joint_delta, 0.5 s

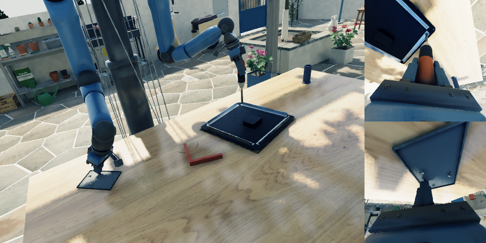R joints 5 5 73 -21 -99 135, 363 -319 786, -38 -33 -86, 65 -76 0, 0. L joints 43 -8 123 -1 -98 1, 338 462 965, 20 22 -95, -70 72 2, 39. Torso joints 776. Base. Camera 1183 -272 1342, -80 35 -49, 47 87 -16

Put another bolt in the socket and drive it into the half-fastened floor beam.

R494501517508490497501 L501499503500498500491 B500500500
